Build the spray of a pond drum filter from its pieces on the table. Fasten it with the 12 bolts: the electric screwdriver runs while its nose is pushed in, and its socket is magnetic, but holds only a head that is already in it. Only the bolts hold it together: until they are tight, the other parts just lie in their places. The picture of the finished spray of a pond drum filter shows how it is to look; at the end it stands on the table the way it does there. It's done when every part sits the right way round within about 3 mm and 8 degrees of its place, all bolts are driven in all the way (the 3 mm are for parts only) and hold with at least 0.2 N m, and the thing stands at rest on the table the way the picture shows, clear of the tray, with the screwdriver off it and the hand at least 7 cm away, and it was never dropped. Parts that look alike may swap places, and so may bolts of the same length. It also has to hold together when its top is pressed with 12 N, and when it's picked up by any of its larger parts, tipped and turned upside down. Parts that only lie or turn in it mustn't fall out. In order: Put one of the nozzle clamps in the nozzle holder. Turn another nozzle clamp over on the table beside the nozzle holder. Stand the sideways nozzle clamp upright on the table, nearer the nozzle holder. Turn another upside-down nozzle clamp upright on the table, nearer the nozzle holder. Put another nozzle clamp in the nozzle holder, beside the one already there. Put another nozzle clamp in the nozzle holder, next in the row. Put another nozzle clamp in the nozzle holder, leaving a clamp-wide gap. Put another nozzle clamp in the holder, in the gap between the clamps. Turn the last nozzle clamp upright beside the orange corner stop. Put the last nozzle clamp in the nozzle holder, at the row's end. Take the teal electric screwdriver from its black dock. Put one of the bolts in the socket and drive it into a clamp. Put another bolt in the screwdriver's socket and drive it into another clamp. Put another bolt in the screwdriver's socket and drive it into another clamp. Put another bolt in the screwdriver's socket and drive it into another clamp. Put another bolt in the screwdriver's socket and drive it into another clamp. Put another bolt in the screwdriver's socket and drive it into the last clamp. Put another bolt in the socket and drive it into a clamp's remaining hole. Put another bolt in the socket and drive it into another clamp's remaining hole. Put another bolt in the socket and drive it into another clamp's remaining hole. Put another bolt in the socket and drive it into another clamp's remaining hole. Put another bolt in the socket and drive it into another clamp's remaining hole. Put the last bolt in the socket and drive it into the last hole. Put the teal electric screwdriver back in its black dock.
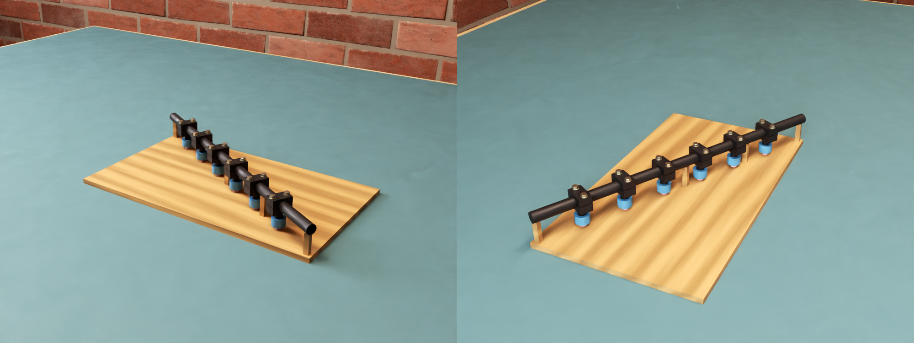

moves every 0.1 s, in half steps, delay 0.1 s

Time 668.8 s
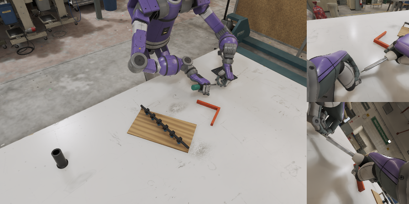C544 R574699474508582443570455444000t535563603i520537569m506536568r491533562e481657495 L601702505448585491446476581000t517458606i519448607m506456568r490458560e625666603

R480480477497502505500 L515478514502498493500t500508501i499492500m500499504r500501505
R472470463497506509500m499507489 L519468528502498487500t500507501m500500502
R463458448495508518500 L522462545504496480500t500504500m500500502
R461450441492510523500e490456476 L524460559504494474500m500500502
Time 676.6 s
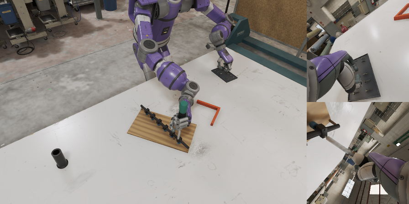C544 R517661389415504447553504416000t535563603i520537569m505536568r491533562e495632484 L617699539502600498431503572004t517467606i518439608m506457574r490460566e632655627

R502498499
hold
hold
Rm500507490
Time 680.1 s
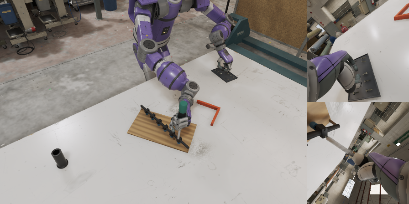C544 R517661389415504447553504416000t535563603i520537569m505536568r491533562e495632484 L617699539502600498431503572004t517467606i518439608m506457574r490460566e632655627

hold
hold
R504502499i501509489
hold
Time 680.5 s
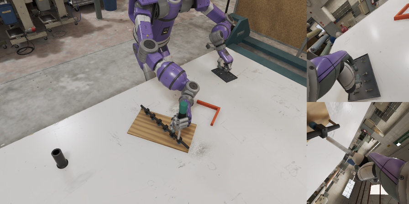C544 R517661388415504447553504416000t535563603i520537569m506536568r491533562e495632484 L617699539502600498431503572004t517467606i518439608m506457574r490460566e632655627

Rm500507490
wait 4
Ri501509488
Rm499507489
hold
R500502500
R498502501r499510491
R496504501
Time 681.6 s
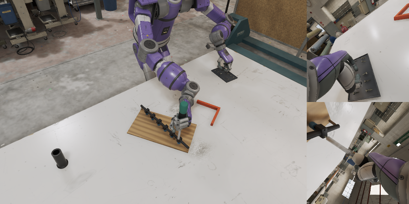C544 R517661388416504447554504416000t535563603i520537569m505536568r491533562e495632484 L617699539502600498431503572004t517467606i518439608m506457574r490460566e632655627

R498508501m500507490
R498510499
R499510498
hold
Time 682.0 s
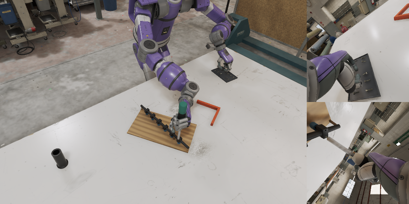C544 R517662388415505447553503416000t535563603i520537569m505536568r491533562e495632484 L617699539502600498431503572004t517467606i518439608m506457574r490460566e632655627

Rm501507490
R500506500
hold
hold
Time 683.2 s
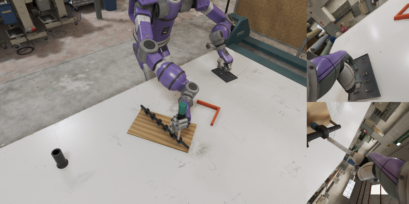C544 R517662388416505447554503416000t535563603i520537569m506536568r491533562e495633484 L617699539502600498431503572004t517467606i518439608m506457574r490460566e632655627

R500506500m500507489
hold
hold
R502506499i502509489
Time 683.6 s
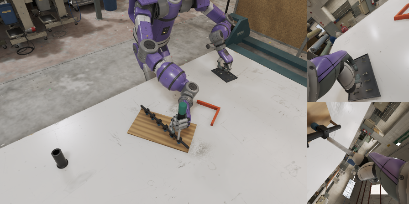C544 R517662388416505447554503416000t535563603i520537569m506536568r491533562e495633484 L617699539502600498431503572004t517467606i518439608m506457574r490460566e632655627

hold
R500506500
hold
R500508500
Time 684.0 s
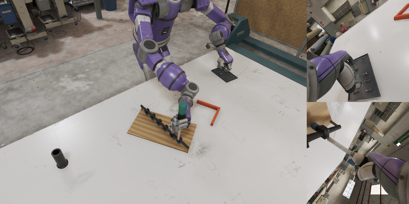C544 R517663388416505447554504416000t535563603i520537569m506536568r491533562e495633484 L617699539502600498431503572004t517467606i518439608m506457574r490460566e632655627

hold
hold
hold
hold
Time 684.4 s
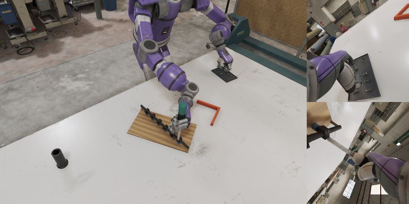C544 R517663388416505447554504416000t535563603i520537569m506536568r491533562e495633485 L617699539502600498431503572004t517467606i518439608m506457574r490460566e632655627

hold
hold
Rm499507490
hold
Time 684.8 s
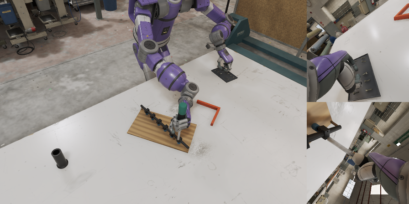C544 R517663388416505447554504416000t535563603i520537569m506536568r491533562e495633485 L617699539502600498431503572004t517467606i518439608m506457574r490460566e632655627

R500506500
hold
Ri501509488m500507490
hold
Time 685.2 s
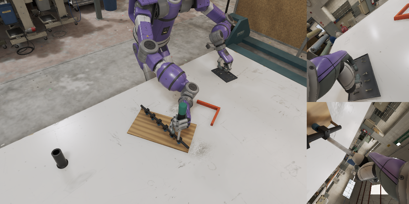C544 R517663388416505447554504416000t535563603i520537569m505536568r491533562e496633485 L617699539502600498431503572004t517467606i518439608m506457574r490460566e632655627

hold
R500506500
Rm501507490
hold
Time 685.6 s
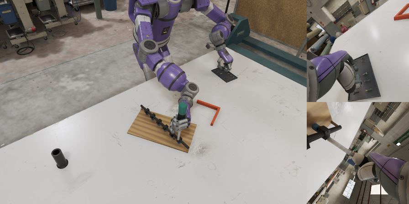C544 R517663388416505447554504416000t535563603i520537569m505536568r491533562e496633485 L617699539502600498431503572004t517467606i518439608m506457574r490460566e632655627

hold
R500506500
hold
hold
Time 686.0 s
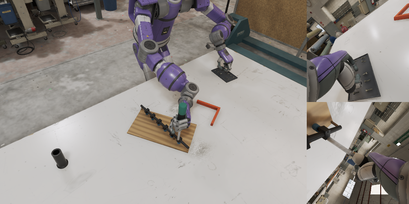C544 R517663388416505447554504416000t535563603i520537569m506536568r491533562e496633485 L617699539502600498431503572004t517467606i518439608m506457574r490460566e632655627

R500506500
hold
R499506498
hold
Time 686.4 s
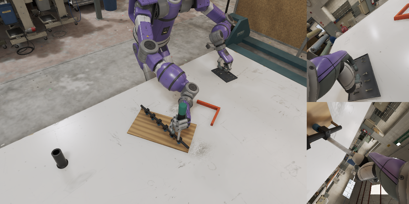C544 R517663388416505447554504416000t535563603i520537569m506536568r491533562e496633485 L617699539502600498431503572004t517467606i518439608m506457574r490460566e632655627

R500506500m500507490
hold
hold
hold
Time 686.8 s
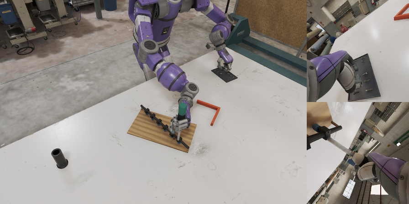C544 R517663388416505447554504416000t535563603i520537569m506536568r491533562e496633485 L617699539502600498431503572004t517467606i518439608m506457574r490460566e632655627

hold
hold
hold
hold
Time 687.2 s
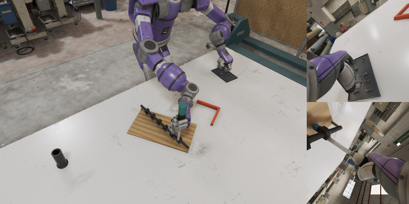C544 R517664388416505447554504416000t535563603i520537569m506537568r491533562e496633485 L617699539502600498431503572004t517467606i518439608m506457574r490460566e632655627

Ri501509488
hold
hold
hold
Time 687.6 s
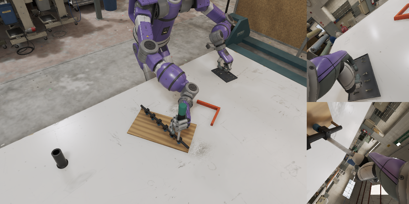C544 R517664388416505446554504416000t535564603i520537569m506537568r491533562e496633485 L617699539502600498431503572004t517467606i518439608m506457574r490460566e632655627

Rm500506489
hold
hold
hold
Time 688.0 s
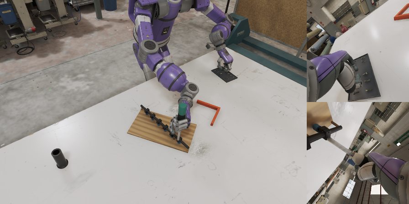C544 R517664388416505447554504416000t535564603i520537569m505536568r491533562e496633485 L617699539502600498431503572004t517467606i518439608m506457574r490460566e632655627

Ri502509488
hold
Rr500510491
hold
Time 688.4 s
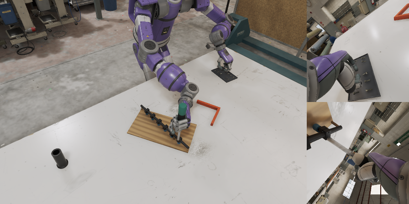C544 R517664388416505447554504416000t535563603i520537569m505536568r491533562e496633485 L617699539502600498431503572004t517467606i518439608m506457574r490460566e632655627

hold
hold
hold
hold
Rr499510491
hold
Ri501509488
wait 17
Rm500507490
Rr499510492
hold
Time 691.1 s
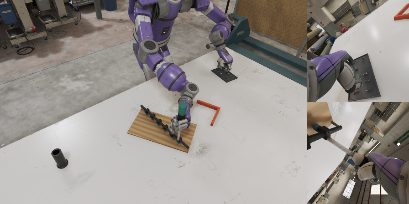C544 R517664388416505447554504416000t535563603i520537569m505536568r491533562e496633485 L617699539502600498431503572004t517467606i518439608m506457574r490460566e632655627

hold
hold
hold
hold
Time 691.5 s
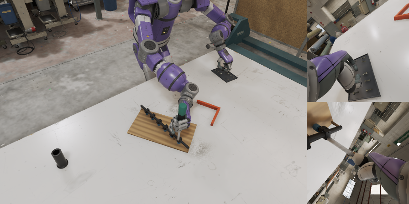C544 R517664388416505447554504416000t535563603i520537569m505536568r491533562e496633485 L617699539502600498431503572004t517467606i518439608m506457574r490460566e632655627

hold
Rr499510491
R501506502498500501500
R498504507494500500500 L497504497
R498504513489500497500 L496510493
R494502523480500496500 L493516490
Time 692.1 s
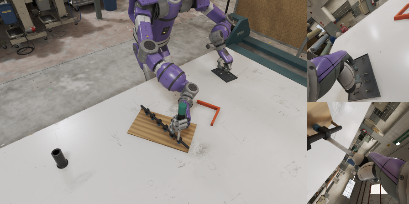C544 R517663389416505447554502416000t535563603i520537569m505536568r491533562e495633485 L616699539502600498431503572004t517467606i518439608m506457574r490460566e631656626

R492502530473500494500 L490518488
R492504534469500493500 L491520492500498500500
R494506535469500493500 L496518495
R494508535467500495500 L499514498e501504496
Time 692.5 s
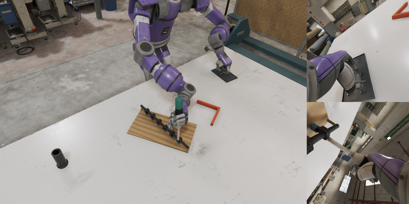C544 R515663394416500446553484417000t535563603i520537569m505536568r491533562e490636485 L615703537502600498431503572004t517467606i518439608m506457574r490460566e630659625

R495510533469500495500e504520505 L499508498
R496510528474502496500
R498506521480502498500
R498502515487500500500 L500502500
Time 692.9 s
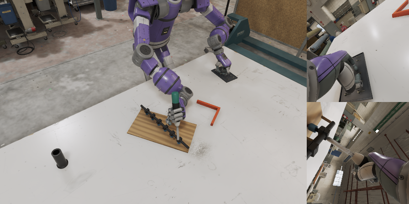C544 R513664401416493447552464422000t535563603i520537569m505536568r491533562e489639486 L615705537502600498430503572004t517467606i518439608m506457574r490460566e630659624

R499492511
R499480511
R498472513
R495474510
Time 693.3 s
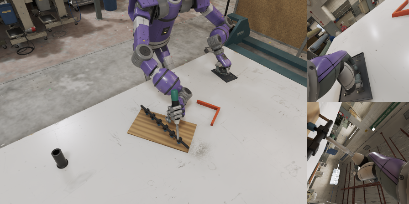C544 R513662404416490447552460425000t535563603i520537569m505536568r491533562e487640486 L615705536502600498430503572004t517467606i518439608m506457574r490460566e630659624

R496480507
hold
hold
R500498500
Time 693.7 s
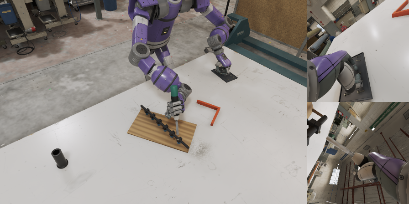C544 R513659406416490447552460425000t535563603i520537569m505536568r491533562e484638486 L615705537502600498430503572004t517467606i518439608m506457574r490460566e630659624

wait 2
Rr499510492
L500502500
hold
L498504501
hold
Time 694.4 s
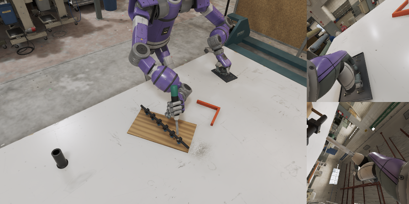C544 R513658406416489447552460425000t535563603i520537569m505536568r491533562e485638486 L615705536502600498430503572004t517467606i518439608m506457574r490460566e629659624

hold
Lt500501501
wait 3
Lt500502501
Lt500501501e478528509
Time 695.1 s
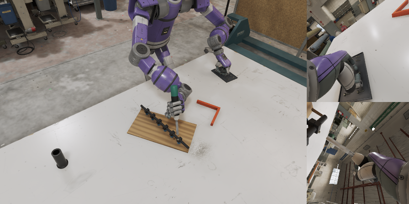C544 R513658406416489447552460425000t535563603i520537569m505536568r491533562e485638486 L614705536502600498430503572003t518466606i518439608m506457574r490460566e629660624

Lt500499500i500501500
R500498500 Lt500497499i500503499m500500498r500500498
R500498500499500498500 L501504502t501495498i501505498m500500497r500500497
Lm500500497r500500497
